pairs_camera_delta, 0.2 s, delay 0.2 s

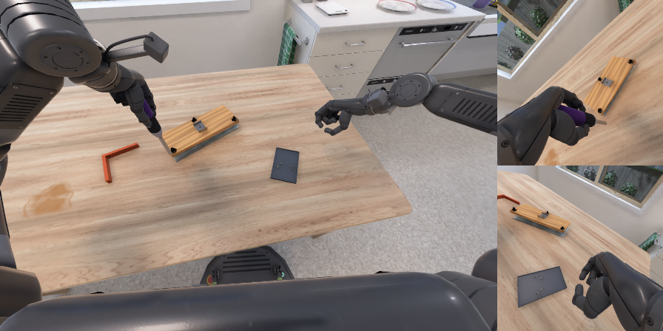R 241 -115 548, -28 63 72, -54 -73 43, 2, tips 17 35 106, 18 59 107, 6 43 74, -10 40 66, -22 39 60. L -241 -117 402, -5 60 80, 25 78 -57, 23, tips 15 -28 124, 23 -66 125, 6 -66 124, -10 -43 56, -22 -42 51. Base. Head -3 53. Camera 556, 1 -53 -85

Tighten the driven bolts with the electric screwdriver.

R: position x=+1 y=+1 z=-1 rotation rx=+0.1 ry=+0.0 rz=+0.1 grip=-1 thumb thumb_x=+0 thumb_y=+0 thumb_z=+0 index index_x=+0 index_y=+0 index_z=+0 middle middle_x=+0 middle_y=+0 middle_z=+0 ring ring_x=+0 ring_y=+0 ring_z=-1 little little_x=+0 little_y=+0 little_z=+0 | L: position x=+1 y=+0 z=-2 rotation rx=+0.1 ry=-0.1 rz=+0.0 grip=-15 thumb thumb_x=+1 thumb_y=-22 thumb_z=-7 index index_x=-1 index_y=+9 index_z=-3 middle middle_x=+0 middle_y=+10 middle_z=-4 ring ring_x=+0 ring_y=+0 ring_z=+0 little little_x=+0 little_y=+0 little_z=+0 | base forward=-14 left=-31 turn_left=+6.4
